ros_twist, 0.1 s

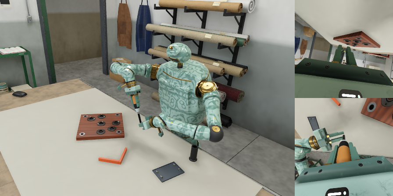R 451 -48 231, 0 41 -91, 1 -91 -41, 31. L 452 14 115, 0 -85 -53, 100 0 0, 15. Base. Camera 1249 939 863, -61 -68 -42, -75 66 4

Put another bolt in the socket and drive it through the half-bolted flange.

right_twist: {linear: {x: 0.017, y: -0.079, z: 0.067}, angular: {x: -0.10, y: 0.02, z: 0.00}}
right_gripper: {position: 0.000}
left_twist: {linear: {x: 0.004, y: 0.031, z: -0.003}, angular: {x: 0.10, y: -0.01, z: 0.00}}
left_gripper: {position: 0.014}
cmd_vel: {linear: {x: 0.000, y: 0.000}, angular: {z: 0.00}}
